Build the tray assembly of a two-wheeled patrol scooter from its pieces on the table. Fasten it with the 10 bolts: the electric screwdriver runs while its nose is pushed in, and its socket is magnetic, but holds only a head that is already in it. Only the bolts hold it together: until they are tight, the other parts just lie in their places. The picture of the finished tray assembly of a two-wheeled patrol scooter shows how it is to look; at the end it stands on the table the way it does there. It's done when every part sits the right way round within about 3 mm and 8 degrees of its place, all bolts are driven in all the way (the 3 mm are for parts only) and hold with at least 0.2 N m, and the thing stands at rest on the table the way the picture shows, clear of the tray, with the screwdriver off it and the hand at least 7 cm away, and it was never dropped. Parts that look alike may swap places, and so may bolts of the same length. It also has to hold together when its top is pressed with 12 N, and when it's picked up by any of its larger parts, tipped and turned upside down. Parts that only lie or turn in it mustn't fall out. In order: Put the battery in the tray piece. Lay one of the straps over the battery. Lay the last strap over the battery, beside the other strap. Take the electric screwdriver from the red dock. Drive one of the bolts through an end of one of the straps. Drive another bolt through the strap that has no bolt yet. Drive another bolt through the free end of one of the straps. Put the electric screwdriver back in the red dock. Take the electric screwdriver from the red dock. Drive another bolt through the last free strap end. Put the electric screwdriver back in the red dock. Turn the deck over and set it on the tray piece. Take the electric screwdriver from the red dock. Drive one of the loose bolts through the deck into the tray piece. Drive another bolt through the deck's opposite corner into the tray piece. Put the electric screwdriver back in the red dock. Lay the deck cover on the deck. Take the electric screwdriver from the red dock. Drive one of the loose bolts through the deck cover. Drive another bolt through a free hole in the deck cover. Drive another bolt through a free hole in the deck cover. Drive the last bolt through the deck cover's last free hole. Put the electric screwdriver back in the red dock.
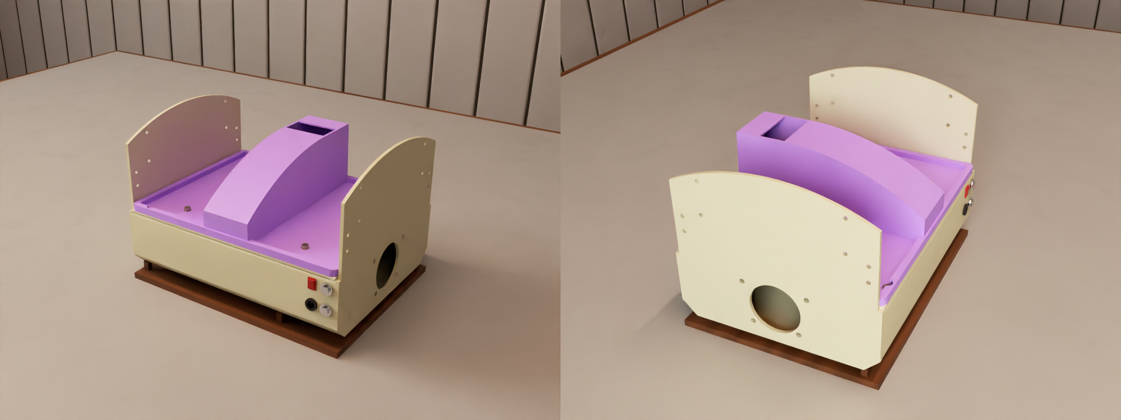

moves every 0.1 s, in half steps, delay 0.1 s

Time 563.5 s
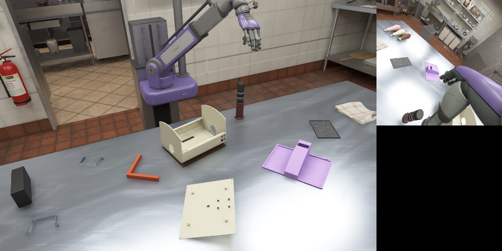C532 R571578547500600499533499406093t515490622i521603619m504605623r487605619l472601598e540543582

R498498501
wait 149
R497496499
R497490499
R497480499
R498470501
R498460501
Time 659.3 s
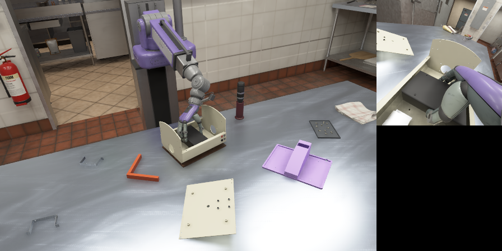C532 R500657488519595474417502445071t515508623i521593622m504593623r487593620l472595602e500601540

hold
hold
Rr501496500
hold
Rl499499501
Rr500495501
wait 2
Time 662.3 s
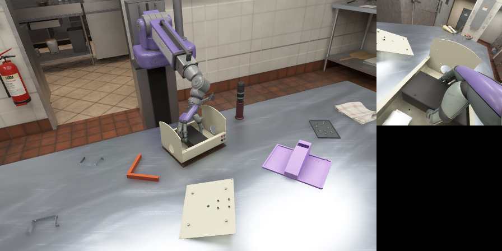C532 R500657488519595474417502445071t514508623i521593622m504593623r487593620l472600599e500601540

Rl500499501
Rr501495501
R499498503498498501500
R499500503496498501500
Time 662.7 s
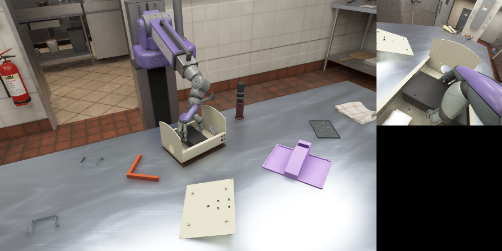C532 R500657488519595474417501444071t514508623i521593622m504593623r488593620l472600600e500602540

R499500503r500496500l500499501
R496502501
R496502501t502525496
R498502501r500495501l500499501
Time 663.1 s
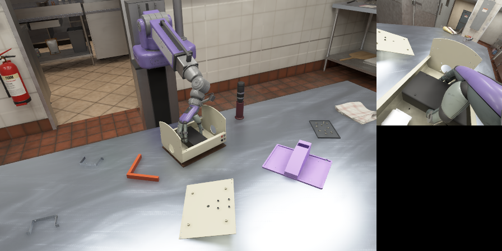C532 R500658488519594473417500444071t514508623i521593622m504593623r487593620l472599600e500603541

R499502503
R498504501t501525496
R498506501t500525496r500496500l500499501
R498496501
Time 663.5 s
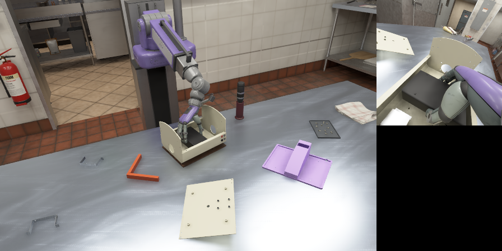C532 R499658488519594473417500444071t516508622i521593622m504593623r487593620l472597601e500603541

hold
Ri500489502r501495501l500499501
hold
hold
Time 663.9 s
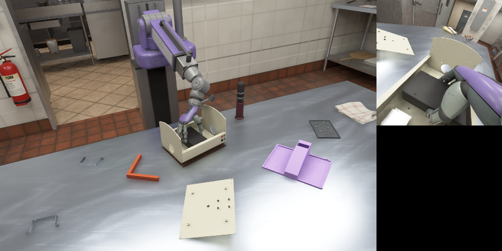C532 R499658488519594473417500444071t515508622i521594622m504593623r487593620l472596601e500603541

Ri500489502r500496500l500499501
Rr500497500
Rt499525497
Rr501496500l500499501
Rt499525496
hold
Ri500490501r500495501l500499501
hold
hold
Rr500496500
Rr500497500
hold
Rr501496500
hold
hold
Rr500495501
hold
hold
Rr500496500
hold
hold
Rl499499501
Rr500495501
hold
Rl500499501
Rr501496500
Rr501497500
hold
Rr500496500
hold
hold
Rr500495501
hold
Rt499526496
Rr500496500
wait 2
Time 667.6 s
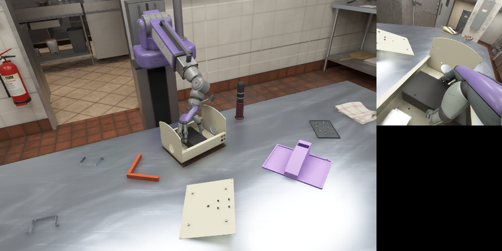C532 R499658488519594473417500444071t515507622i521593622m504593623r488593620l472594603e500603541

hold
Rr501495501
hold
hold
Rr500496500l501499501
Rr500497500
hold
Rr500496500l500499501
hold
Rr500495501
Rm501491499
hold
Rr500496500
Rm501492500r500497500
Rl499499501
Rr500496500
hold
hold
Rr501495501
hold
hold
Rr500496500l500499501
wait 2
Rt500526496
R500500500t500518498i500493501m500494500r500497500
Rt500505500i500498500m500498500r500499500l500499500
Rt500499500i500501500m500501500r500501500l500501500
hold
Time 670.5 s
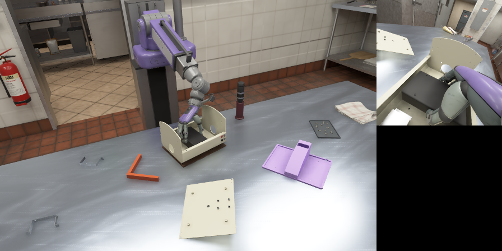C532 R500658488519594473417500444074t515505622i521594622m504594623r487593619l472594602e500603541

Ri500501500m500501500r500501500
Rt500499500m500501500r500502500l500501499
Rt500497500i500503499m500504500r500504500l500503499
Rt500491500i500506498m500507500r500504500l500505498
Rt500490500i500507498m500507500r500507500
Ri500503499m500504500r500504500
Rm500501500
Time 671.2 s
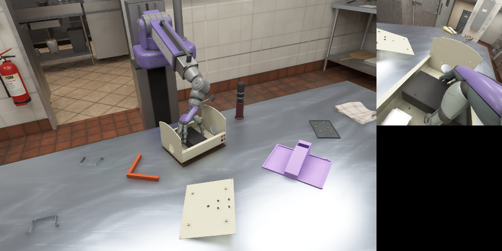C532 R500658488519594473417500444091t515496622i521601620m504601623r487600620l472599600e500603541

Ri500499501
hold
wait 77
R498496501
R497492503
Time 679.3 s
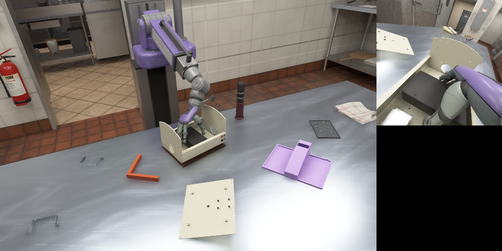C532 R500658488519594473417500444093t515494622i521601620m504602623r487601620l472599600e500603541

R496482506
R494466508
R492448509
R488432508500502500500
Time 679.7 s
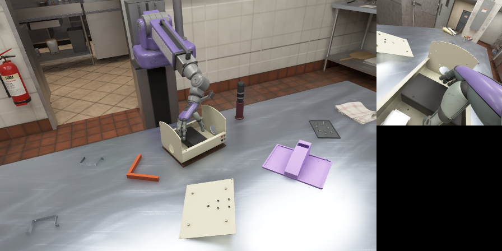C532 R499652489519594473417500444093t515494622i521601620m504602623r487601620l472599600e499598542

R484418503502502499500
R480416498504504501500
R475420496504504501500
R470428493507506502500
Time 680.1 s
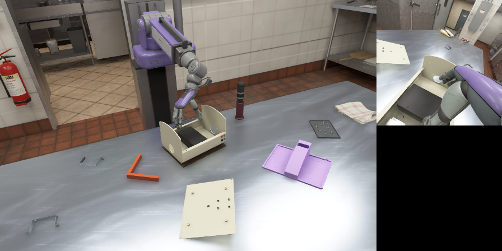C532 R495636489518595474416501446093t515494622i521601620m504602623r487601620l472599600e496584542

R464436493507508502500
R463446491509508501500
R459454491509508501500
R454466490511510502500
